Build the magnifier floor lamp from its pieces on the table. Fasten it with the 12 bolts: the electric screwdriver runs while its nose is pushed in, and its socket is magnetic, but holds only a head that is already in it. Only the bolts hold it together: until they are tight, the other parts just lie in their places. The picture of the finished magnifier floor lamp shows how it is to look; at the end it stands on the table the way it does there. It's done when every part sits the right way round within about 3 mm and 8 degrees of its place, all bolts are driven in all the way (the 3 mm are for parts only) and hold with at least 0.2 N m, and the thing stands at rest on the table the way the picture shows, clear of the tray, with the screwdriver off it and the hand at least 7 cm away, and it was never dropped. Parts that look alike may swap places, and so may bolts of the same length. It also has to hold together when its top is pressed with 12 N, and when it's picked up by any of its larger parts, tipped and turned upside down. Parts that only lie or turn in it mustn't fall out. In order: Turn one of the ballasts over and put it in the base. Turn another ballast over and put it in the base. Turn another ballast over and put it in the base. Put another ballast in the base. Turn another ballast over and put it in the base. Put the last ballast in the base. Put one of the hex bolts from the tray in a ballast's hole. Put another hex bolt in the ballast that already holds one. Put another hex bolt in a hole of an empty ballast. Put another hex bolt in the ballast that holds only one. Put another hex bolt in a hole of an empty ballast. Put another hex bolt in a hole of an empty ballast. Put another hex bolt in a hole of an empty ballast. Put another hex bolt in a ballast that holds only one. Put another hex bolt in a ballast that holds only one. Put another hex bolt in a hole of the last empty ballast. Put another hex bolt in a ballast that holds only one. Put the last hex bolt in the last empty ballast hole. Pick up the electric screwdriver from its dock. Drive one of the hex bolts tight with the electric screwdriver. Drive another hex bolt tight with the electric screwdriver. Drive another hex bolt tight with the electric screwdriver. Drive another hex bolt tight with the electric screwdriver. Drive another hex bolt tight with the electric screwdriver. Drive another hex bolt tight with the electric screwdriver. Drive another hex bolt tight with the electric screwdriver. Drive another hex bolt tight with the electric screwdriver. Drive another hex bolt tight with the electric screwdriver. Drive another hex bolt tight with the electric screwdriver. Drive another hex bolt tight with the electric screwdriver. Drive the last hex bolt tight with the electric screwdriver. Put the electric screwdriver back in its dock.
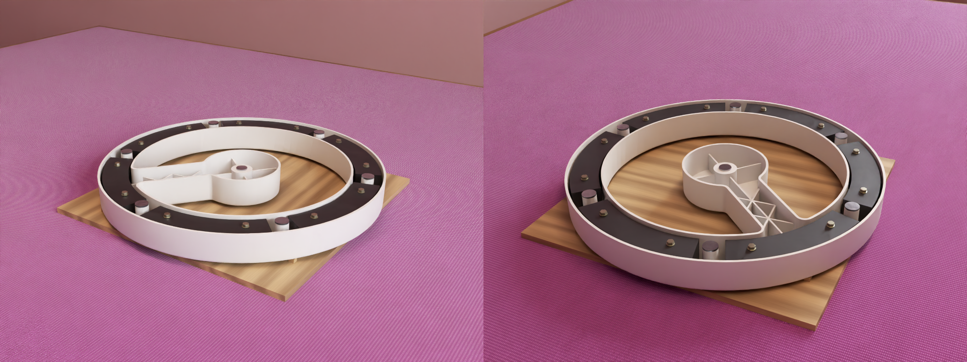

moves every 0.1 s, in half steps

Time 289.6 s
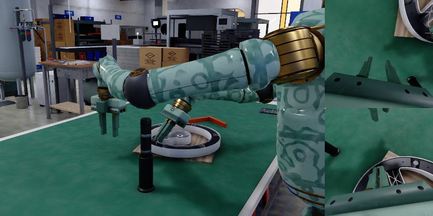C515 R501596490443577471454499589006e602555522 L460587481500600499589499455038e493535417

R500502498
R500504500
R500504500
R500502500
hold
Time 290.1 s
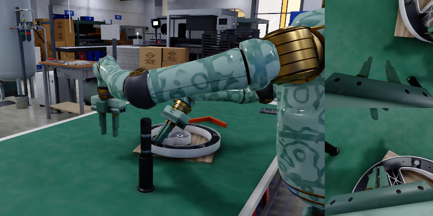C515 R501597490443577471454499589006e602556522 L460587481500600499589499455038e493535417

hold
hold
hold
hold
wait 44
R500500500500500500514
